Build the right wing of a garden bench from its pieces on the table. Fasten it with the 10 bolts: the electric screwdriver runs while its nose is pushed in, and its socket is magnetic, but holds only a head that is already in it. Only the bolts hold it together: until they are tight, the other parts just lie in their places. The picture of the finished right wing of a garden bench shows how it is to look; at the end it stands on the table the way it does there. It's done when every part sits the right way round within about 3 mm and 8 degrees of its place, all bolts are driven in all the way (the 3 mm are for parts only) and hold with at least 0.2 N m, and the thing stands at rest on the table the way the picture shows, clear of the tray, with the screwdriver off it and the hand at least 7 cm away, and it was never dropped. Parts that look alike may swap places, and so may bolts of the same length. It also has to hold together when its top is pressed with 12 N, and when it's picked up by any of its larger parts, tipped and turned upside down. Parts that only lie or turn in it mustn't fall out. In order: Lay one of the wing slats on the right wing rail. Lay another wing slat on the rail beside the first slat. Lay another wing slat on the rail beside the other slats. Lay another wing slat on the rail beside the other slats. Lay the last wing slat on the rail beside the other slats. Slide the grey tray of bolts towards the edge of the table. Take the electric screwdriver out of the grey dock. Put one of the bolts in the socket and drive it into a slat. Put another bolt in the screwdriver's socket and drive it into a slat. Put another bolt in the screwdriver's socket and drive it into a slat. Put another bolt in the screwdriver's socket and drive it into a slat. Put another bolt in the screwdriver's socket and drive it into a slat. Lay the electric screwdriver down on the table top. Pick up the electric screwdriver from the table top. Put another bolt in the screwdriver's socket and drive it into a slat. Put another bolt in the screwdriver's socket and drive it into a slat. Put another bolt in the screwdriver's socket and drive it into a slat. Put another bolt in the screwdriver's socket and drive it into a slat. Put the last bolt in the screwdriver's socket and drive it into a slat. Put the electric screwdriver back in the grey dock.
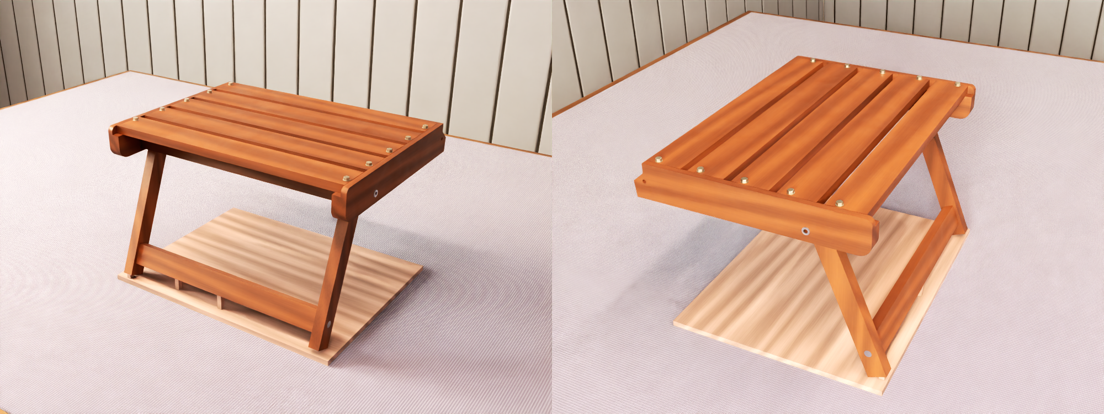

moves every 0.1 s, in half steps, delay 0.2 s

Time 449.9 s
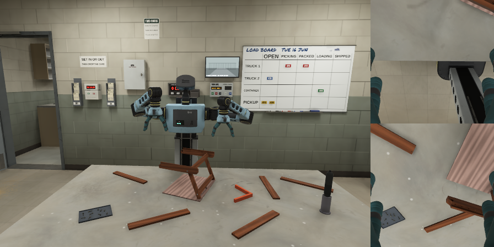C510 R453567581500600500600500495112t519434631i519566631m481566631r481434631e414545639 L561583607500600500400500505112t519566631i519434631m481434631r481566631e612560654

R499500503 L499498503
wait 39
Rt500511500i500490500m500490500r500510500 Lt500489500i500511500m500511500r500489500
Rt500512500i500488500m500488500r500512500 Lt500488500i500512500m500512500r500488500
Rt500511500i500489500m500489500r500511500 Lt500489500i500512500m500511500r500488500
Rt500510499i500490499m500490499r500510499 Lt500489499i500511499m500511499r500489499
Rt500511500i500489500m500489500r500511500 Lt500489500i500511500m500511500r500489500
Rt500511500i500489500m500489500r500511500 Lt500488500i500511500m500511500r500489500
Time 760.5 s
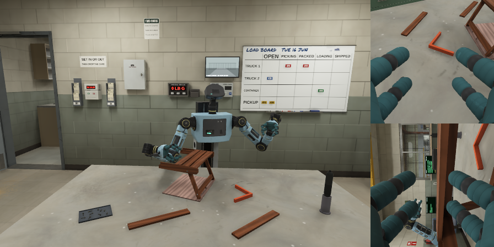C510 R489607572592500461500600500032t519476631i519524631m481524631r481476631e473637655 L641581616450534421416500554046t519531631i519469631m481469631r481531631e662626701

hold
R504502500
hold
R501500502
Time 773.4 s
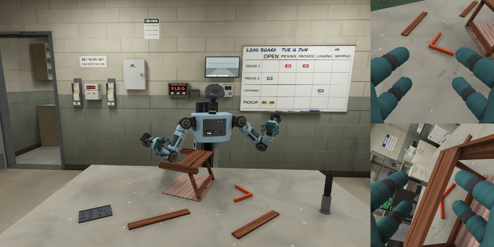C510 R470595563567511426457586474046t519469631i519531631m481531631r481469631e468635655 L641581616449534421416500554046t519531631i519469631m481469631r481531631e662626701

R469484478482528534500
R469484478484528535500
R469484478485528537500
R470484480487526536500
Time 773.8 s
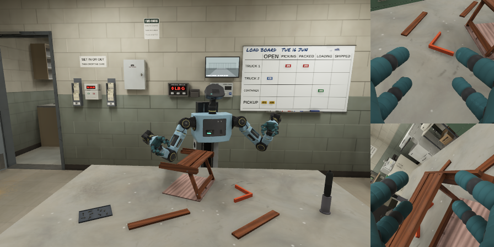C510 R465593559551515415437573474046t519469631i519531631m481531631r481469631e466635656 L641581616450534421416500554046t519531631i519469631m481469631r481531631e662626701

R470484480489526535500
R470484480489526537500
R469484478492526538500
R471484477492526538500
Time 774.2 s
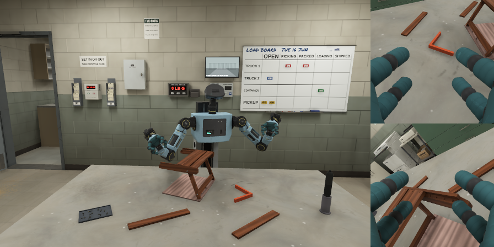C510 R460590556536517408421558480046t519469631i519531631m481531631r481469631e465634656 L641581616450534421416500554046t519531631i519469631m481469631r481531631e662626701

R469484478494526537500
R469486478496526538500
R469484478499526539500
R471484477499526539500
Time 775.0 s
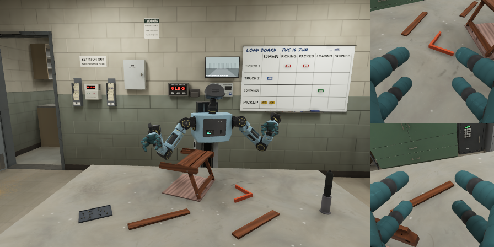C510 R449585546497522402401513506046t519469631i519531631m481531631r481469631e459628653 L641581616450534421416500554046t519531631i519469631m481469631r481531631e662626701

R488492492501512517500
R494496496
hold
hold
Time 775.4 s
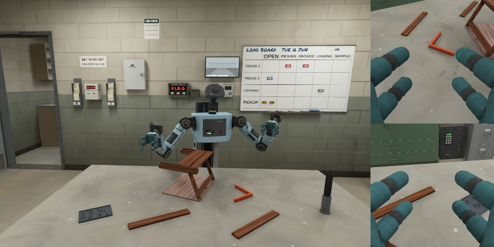C510 R446584544487521403401501514046t519469631i519531631m481531631r481469631e458627652 L641581616450534421416500554046t519531631i519469631m481469631r481531631e662626701

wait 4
B500502499
B501509497
B503519493
B504529489
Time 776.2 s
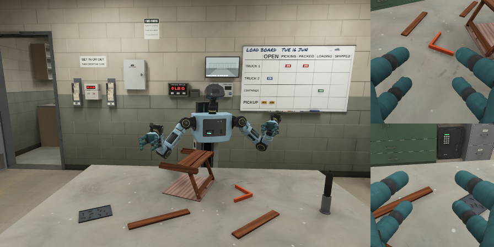C510 R446585544486521403401501514046t519469631i519531631m481531631r481469631e459627652 L641581616449534421416500554046t519531631i519469631m481469631r481531631e664626701

R510494502499500503500 B505538486
B506546483
B508553480
B509558478
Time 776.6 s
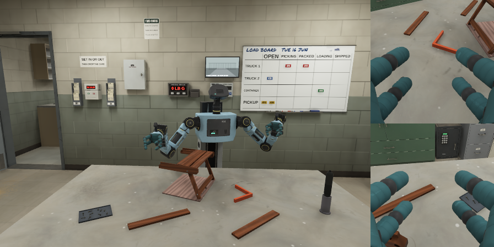C510 R454584549483521404402500518046t519469631i519531631m481531631r481469631e473627657 L651581614447534423418500557046t519531631i519469631m481469631r481531631e679626698

B509562476
R501498502 B509566475
B510568475
B510567475
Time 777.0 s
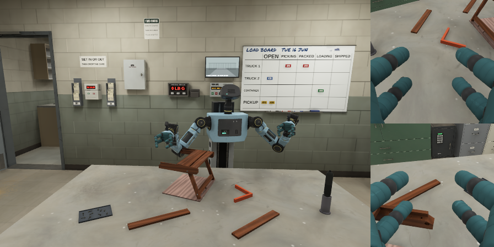C510 R469584558476521405403500525046t519469631i519531631m481531631r481469631e496627664 L671581608441534427422500562046t519531631i519469631m481469631r481531631e705626690

B510565475
B509562476
B508558478
B507552481
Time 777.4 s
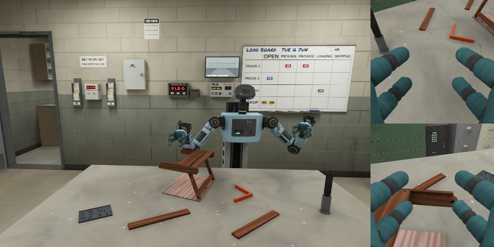C510 R488584566469521407405500532046t519469631i519531631m481531631r481469631e522627670 L692581601436534431427500568046t519531631i519469631m481469631r481531631e732626680

B506545483
B505537486
B504528489
B503518493
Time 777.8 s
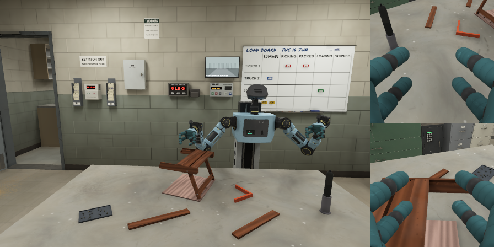C510 R502584571463521409407500537046t519469631i519531631m481531631r481469631e540627673 L708581595432534435431499572046t519531631i519469631m481469631r481531631e751626672

B501508497
hold
hold
hold
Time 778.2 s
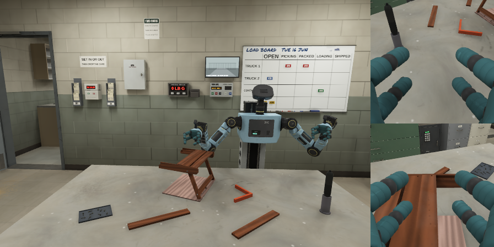C510 R506584573462521410408500539046t519469631i519531631m481531631r481469631e544627674 L713581592431534436432499573046t519531631i519469631m481469631r481531631e755626670

hold
hold
hold
hold
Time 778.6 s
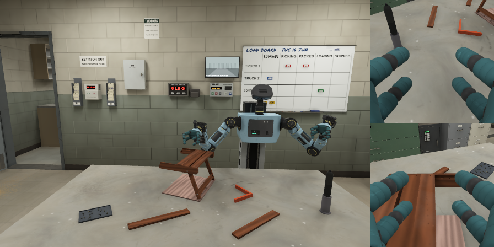C510 R505584573462521410408500539046t519469631i519531631m481531631r481469631e544627674 L712581593431534436432500573046t519531631i519469631m481469631r481531631e755626670

hold
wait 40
R502502504
R504508505
R508516508
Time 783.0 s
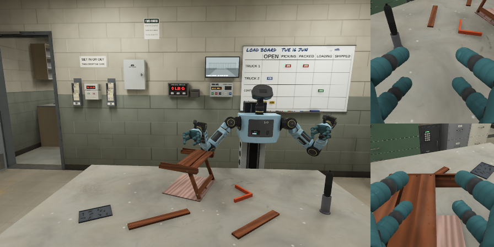C510 R505584573462521410408500539046t519469631i519531631m481531631r481469631e544627674 L712581593431534436432500573046t519531631i519469631m481469631r481531631e755626670

R508524510
R511528511
R509528511
R508522510
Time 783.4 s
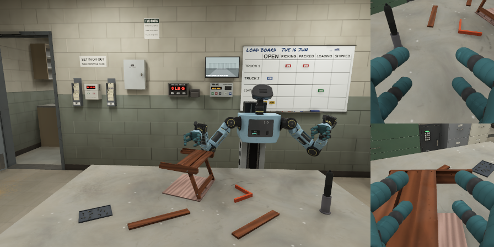C510 R507588574462521410408500539046t519469631i519531631m481531631r481469631e546629676 L712581593431534436432500573046t519531631i519469631m481469631r481531631e755626670

R505512507
hold
hold
hold
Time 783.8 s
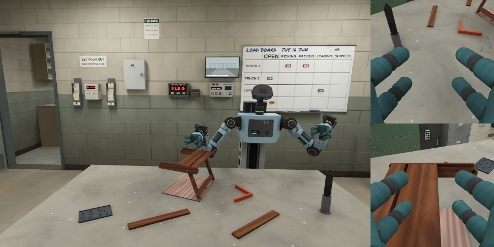C510 R508591575462521410408500539046t519469631i519531631m481531631r481469631e548631677 L712581593431534436432500573046t519531631i519469631m481469631r481531631e755626670

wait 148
R501498502499500498500t500501500
R503498503498498494500
R509498505498496490500i500498500m500497499r500503499
R515496509496490484500t500505500i500492499m500492499r500508499
R522494510493486477500t500510498i500484496m500484496r500516496
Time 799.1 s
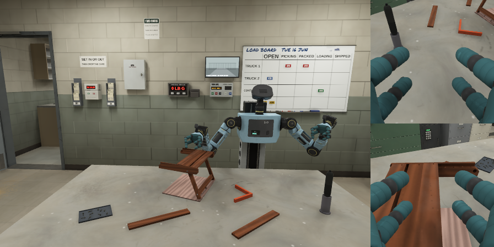C510 R508591575463521409408503538045t519469631i519530631m481530631r481469631e548631677 L712581593431534436432500573046t519531631i519469631m481469631r481531631e755626670

R527494513490480470500t500517496i500475492m500475492r500525492
R530492516488478466500i500481494m500480494r500520494
R533492517489476463500t500496502i500508503m500508503r500492503
R536492518489476463500t500492503i500514505m500515505r500486505
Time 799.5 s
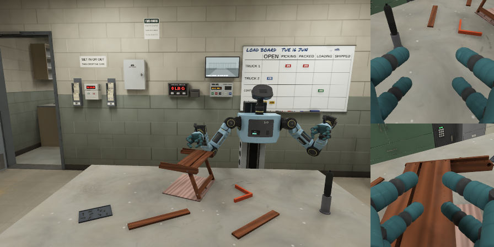C510 R513590577476521405406519528010t519484628i519510626m481510626r481490626e550632678 L712581593431534436432500573046t519531631i519469631m481469631r481531631e755626670

R536494518491476463500
R535494516493476462500t500497501i500507502m500507502r500493502e506504500
R535494516495474461500
R533492517496474460500
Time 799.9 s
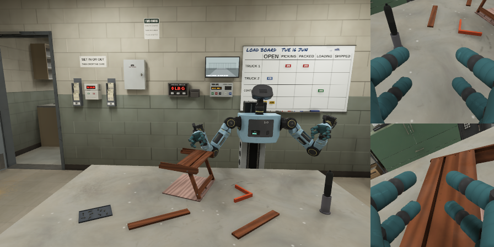C510 R519589579494519402410541514031t519476631i519523630m481523631r481477631e552634678 L712581593431534436432500573046t519531631i519469631m481469631r481531631e755626670

R533492517496474460500
R533492517499474461500
R534494514499474461500
R534494514502474462500
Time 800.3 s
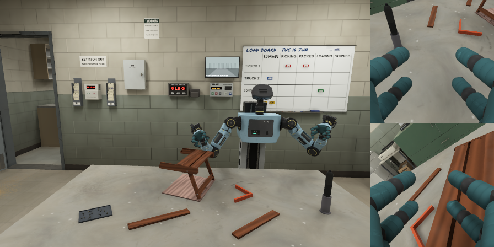C510 R525588582513516402421561500032t519476631i519524631m481524631r481476631e552634677 L712581593431534436432500573046t519531631i519469631m481469631r481531631e755626670

R534494514504474462500
R534494514506474463500
R534494514508472462500
R535492516509472464500
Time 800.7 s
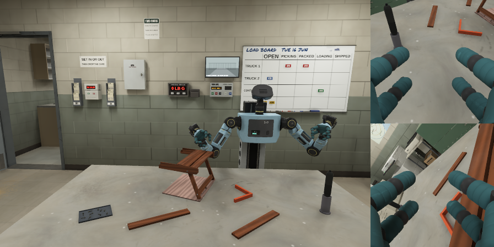C510 R531587584531513406438578490032t519476631i519524631m481524631r481476631e553634674 L712581593431534436432500573046t519531631i519469631m481469631r481531631e755626670

R533492517509472464500
R533494517511472465500
R534494514511472465500
R534494514514472466500
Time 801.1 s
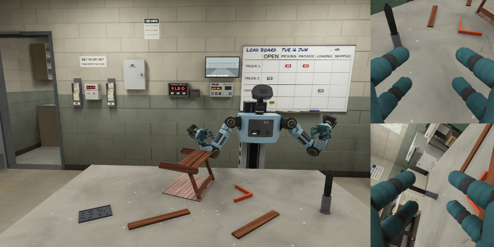C510 R537586587548509413458590486032t519476631i519524631m481524631r481476631e553633672 L712581593431534436432500573046t519531631i519469631m481469631r481531631e755626670

R534494514515472468500
R534494514517470469500
R535492516518470471500
R534494514518470471500
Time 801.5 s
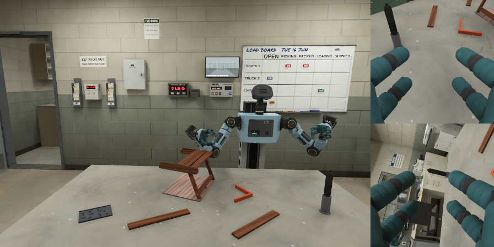C510 R543586589564506423479597489032t519476631i519524631m481524631r481476631e552632670 L712581593431534436432500573046t519531631i519469631m481469631r481531631e755626670

R530494514515474474500
R526496511512478478500
R518496508510484483500
R513498505506490489500
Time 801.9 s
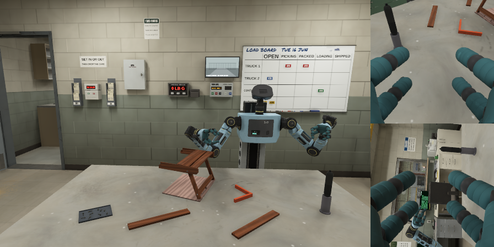C510 R548585591576501434496600497032t519476631i519524631m481524631r481476631e552631668 L712581593431534436432500573046t519531631i519469631m481469631r481531631e755626670

R506498504
hold
hold
hold
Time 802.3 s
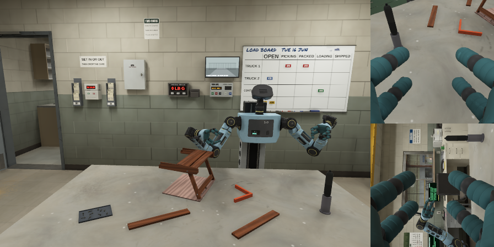C510 R550585591578499438501600500032t519476631i519524631m481524631r481476631e552631667 L712581593431534436432500573046t519531631i519469631m481469631r481531631e755626670

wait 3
B499495502
B498486506
B497475510
B496466513
B495457516
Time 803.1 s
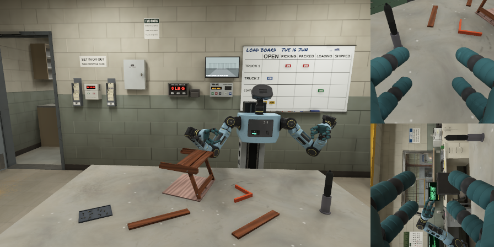C510 R549584591579500438500600500032t519476631i519524631m481524631r481476631e550631667 L712581593431534436431499573046t519531631i519469631m481469631r481531631e752626671

B495450519
B494444522
B493439524
B493435525
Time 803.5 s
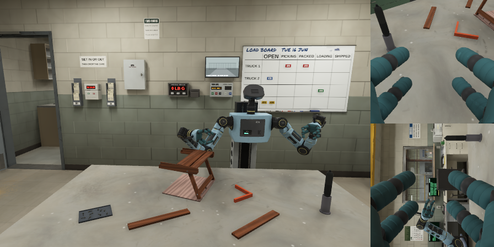C510 R534585589582500443500600500032t519476631i519524631m481524631r481476631e529631664 L696581600435534432428500569046t519531631i519469631m481469631r481531631e730626681

B493433526
B493432526
B493434526
B494437525
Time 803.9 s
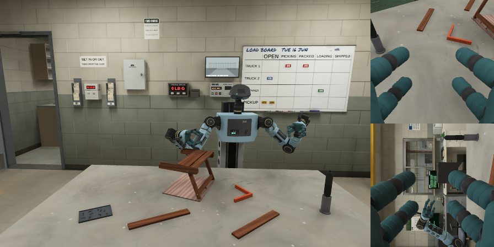C510 R515585584586499450501600500032t519476631i519524631m481524631r481476631e503631659 L675581608441534427422500563046t519531631i519469631m481469631r481531631e703626691

B494441523
B494446520
B494454518
B495462515
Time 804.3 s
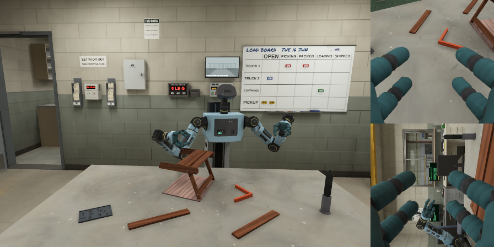C510 R497585578590499456501600500032t519476631i519524631m481524631r481476631e481631652 L655581614446534423418500557046t519531631i519469631m481469631r481531631e678626699

R506496504 B497471511
B498480507
B499490504
hold
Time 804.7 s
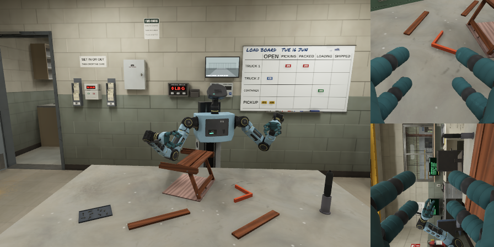C510 R487585574592499460501600500032t519476631i519524631m481524631r481476631e470631648 L644581616449534421416500554046t519531631i519469631m481469631r481531631e665626702

hold
hold
hold
hold
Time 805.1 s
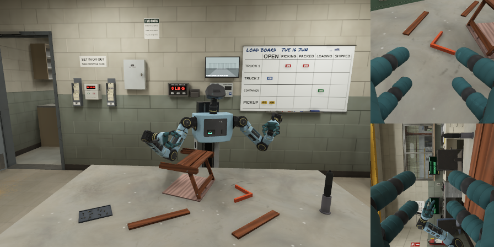C510 R487584574592500460500600500032t519476631i519524631m481524631r481476631e469631648 L643581617450534421415500553046t519531631i519469631m481469631r481531631e664626702

hold
hold
hold
hold
hold
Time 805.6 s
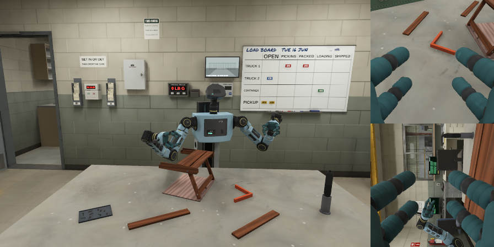C510 R487585574592499460501600500032t519476631i519524631m481524631r481476631e469631648 L643581617450534421415500553046t519531631i519469631m481469631r481531631e664626702

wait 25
R499500503
R499510503
R499522503
R496544502
R496562502
R500576500
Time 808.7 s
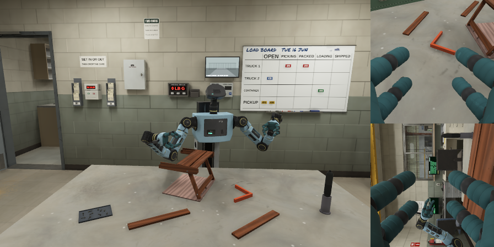C510 R486587574592499460501600500032t519476631i519524631m481524631r481476631e470632649 L643581617450534421415500553046t519531631i519469631m481469631r481531631e664626702

R507582497500498500500
R517574493
R524562490
R528544490501500502500
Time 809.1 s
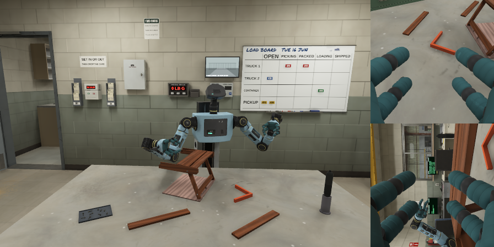C510 R487600573592499460501600500032t519476631i519524631m481524631r481476631e473636653 L643581617450534421415500553046t519531631i519469631m481469631r481531631e664626702

R527532491
R523520493
R515512494
R507506497
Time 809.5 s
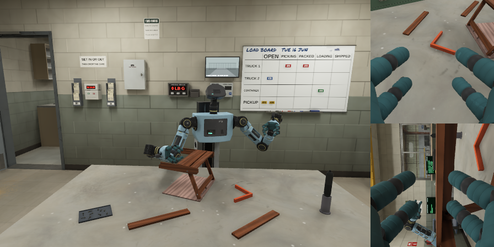C510 R491608571592499461501600500032t519476631i519524631m481524631r481476631e476638655 L643581617450534421415500553046t519531631i519469631m481469631r481531631e664626702

hold
hold
hold
hold
